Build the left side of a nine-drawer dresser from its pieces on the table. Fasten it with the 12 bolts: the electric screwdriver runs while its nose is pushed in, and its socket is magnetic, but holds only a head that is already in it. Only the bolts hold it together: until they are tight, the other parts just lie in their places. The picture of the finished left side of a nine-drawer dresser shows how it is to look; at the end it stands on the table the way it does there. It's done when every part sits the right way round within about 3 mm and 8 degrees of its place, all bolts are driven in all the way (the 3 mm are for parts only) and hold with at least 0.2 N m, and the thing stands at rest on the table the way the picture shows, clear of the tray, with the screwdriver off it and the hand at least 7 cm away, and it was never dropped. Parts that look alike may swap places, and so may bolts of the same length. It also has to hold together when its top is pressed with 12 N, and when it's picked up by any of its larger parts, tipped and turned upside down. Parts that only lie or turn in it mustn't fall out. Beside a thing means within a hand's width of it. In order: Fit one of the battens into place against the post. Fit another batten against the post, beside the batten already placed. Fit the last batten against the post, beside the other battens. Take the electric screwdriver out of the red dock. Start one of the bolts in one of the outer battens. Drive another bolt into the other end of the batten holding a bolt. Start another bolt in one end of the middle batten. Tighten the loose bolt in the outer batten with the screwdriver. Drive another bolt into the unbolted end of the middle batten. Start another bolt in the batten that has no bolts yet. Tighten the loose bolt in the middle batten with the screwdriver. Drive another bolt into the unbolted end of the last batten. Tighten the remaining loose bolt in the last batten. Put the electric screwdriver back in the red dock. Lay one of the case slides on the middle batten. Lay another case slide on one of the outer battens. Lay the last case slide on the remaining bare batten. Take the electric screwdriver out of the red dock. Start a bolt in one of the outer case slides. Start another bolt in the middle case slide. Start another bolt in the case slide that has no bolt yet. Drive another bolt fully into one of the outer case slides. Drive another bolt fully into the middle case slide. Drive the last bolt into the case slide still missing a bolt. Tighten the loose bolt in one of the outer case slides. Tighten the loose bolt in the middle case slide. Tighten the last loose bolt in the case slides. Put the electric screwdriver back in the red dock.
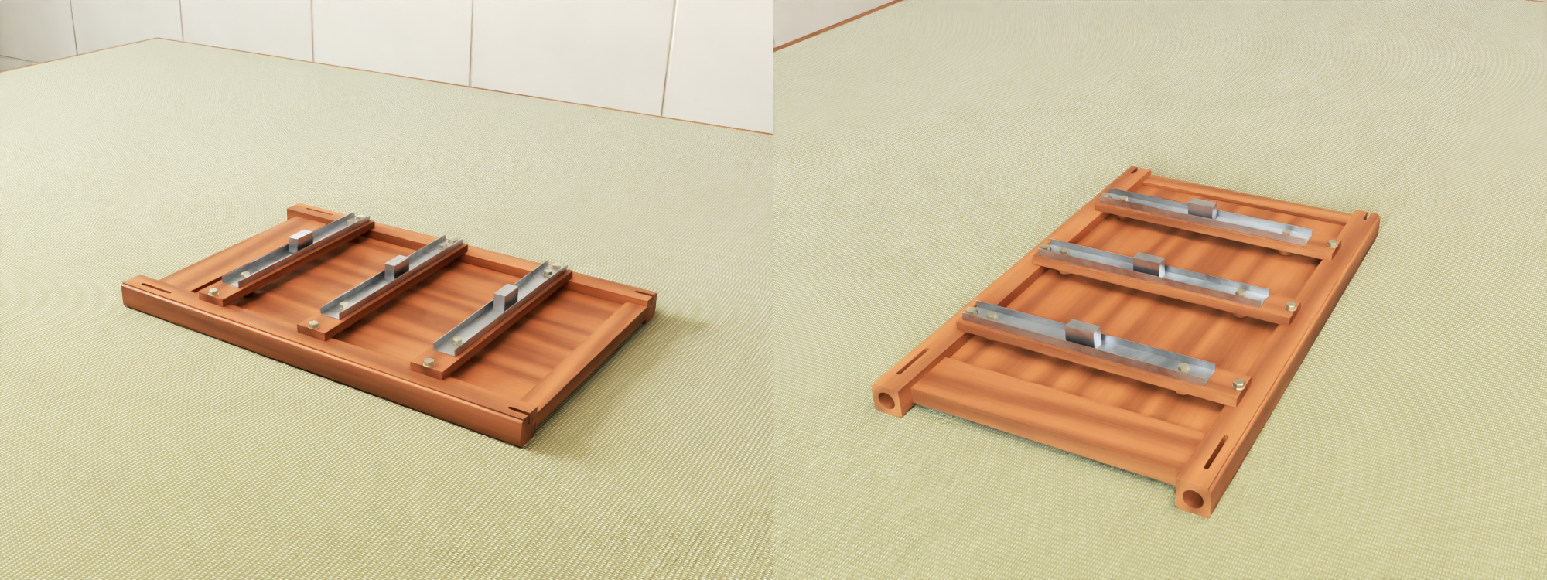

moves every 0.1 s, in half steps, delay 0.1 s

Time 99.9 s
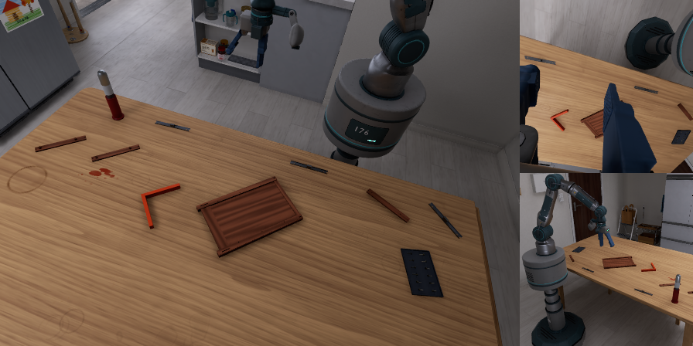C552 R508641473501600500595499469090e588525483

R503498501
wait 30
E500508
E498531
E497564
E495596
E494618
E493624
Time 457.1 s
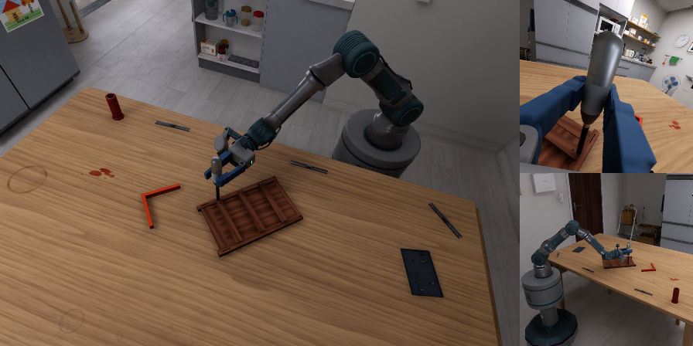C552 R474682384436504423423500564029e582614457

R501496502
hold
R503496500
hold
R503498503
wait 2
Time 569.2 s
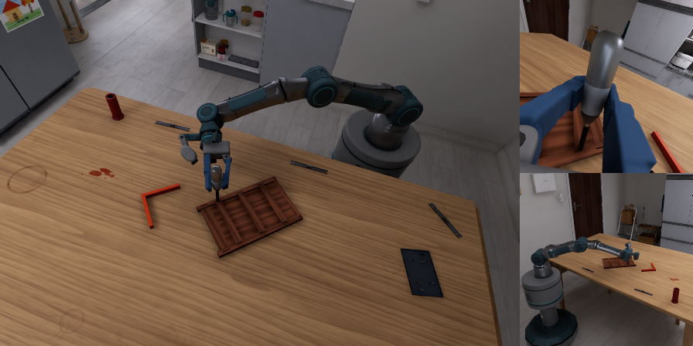C552 R478685374510522403401501490029e562647460

hold
R504496498
R504496498502502500500
hold
R504496500500500500500
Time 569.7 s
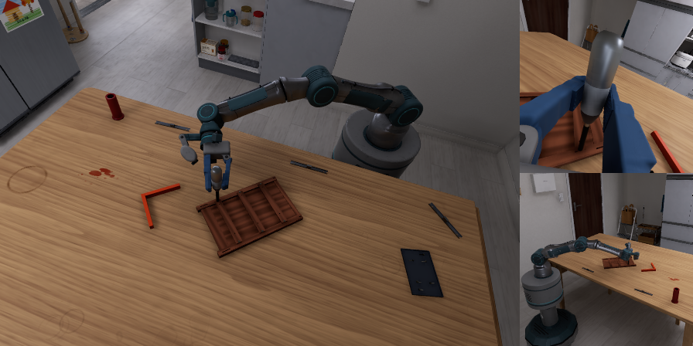C552 R478685374509523403400500491029e562647460

hold
hold
R504496500500500500500
hold
hold
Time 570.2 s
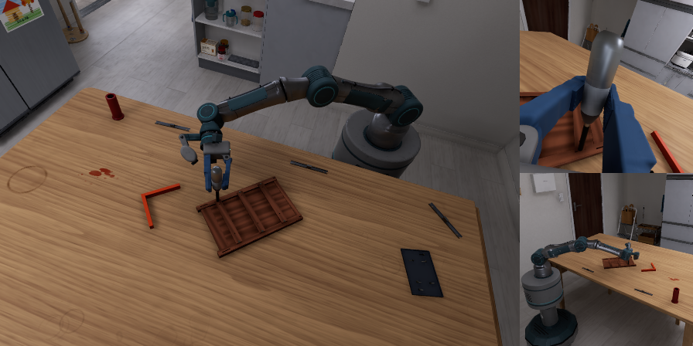C552 R478685374510524403401500490029e562647460

R504496500500500500500
R504496500502500500500
R502496498
hold
R504498500502500500500
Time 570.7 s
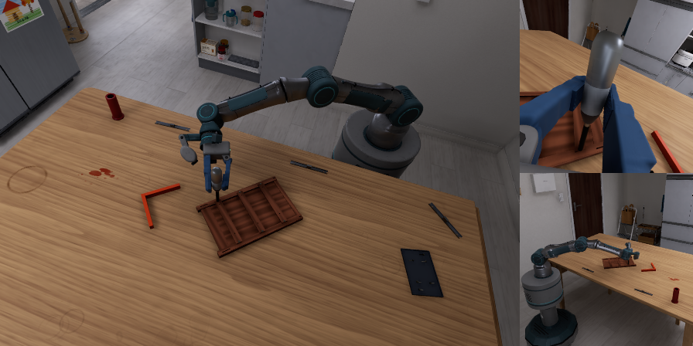C552 R478686374510525404401501490029e562647459

hold
R504498498
R504498498502500500500
hold
hold
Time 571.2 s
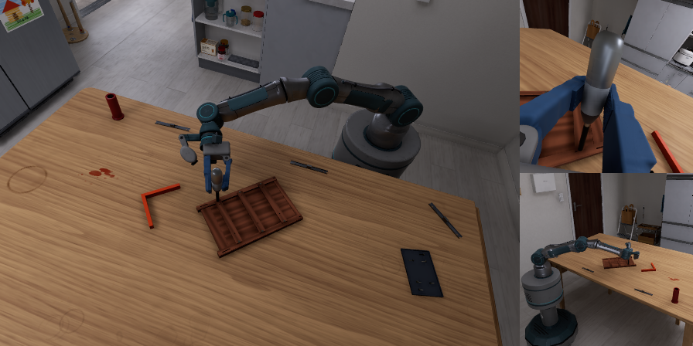C552 R479686373510527404401500490029e562647459

R502496500
R502498498502500500500
hold
R504498500
R504498500500502500500
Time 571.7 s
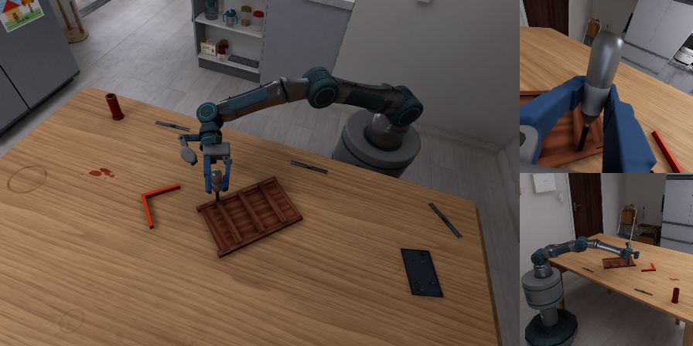C552 R479686373510528404401501490029e562647459

R502498500502500500500
R502498500502500500500
R502498500
R504498500502500502500
hold
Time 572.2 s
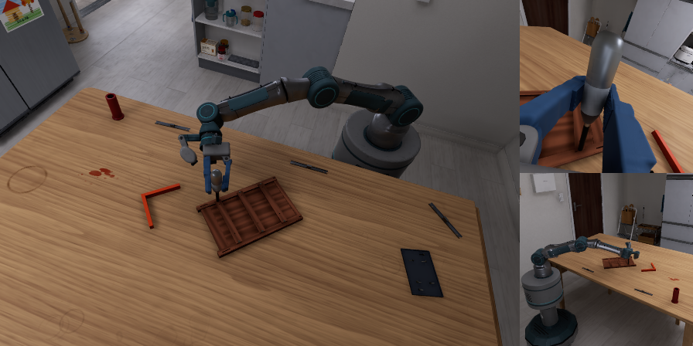C552 R478686372510529405400501490029e562647458

R502498500
R502498500502500500500
R502498498
hold
R504496498
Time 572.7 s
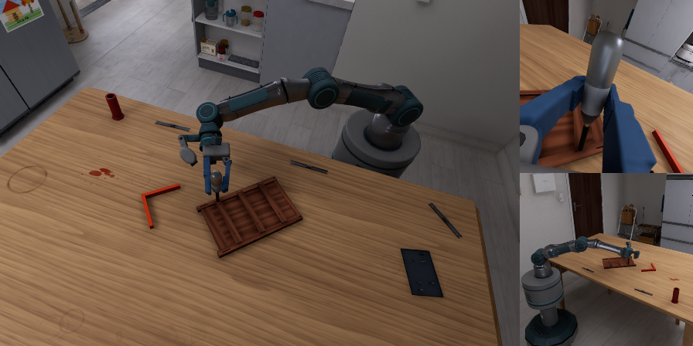C552 R478686372510531405401501490029e562647458

R504496498502500502500
hold
R504496500
R504496500
R504498498502500500500
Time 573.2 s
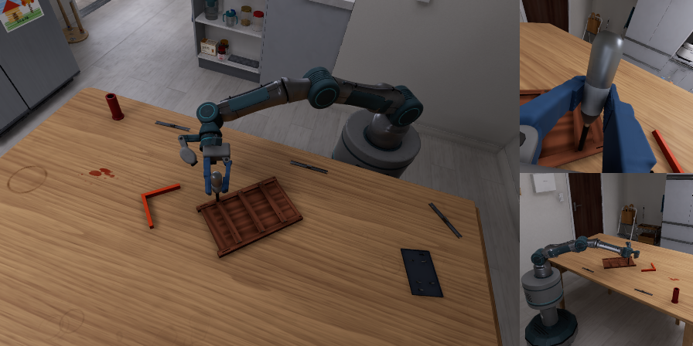C552 R479686371510532406400501490029e563647458

hold
hold
R504498500500500500500
R504498498502500500500
hold
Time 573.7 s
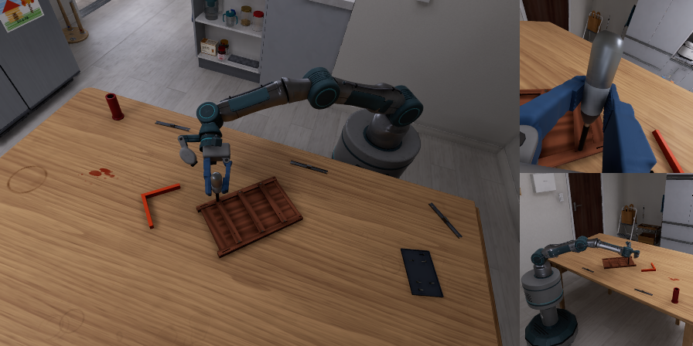C552 R479687371510533406401501490029e563647457

hold
R504496500500500500500
R504498498502500500500
hold
hold
R502496500500500500500
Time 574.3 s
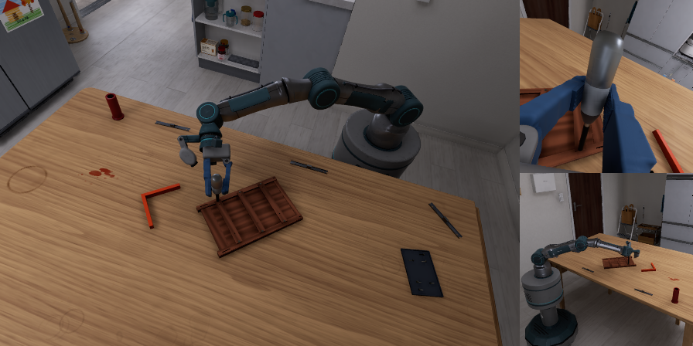C552 R479687370510535407401501490029e563647457

hold
R504498500502502502500
R504498500
R504498498502500500500
hold
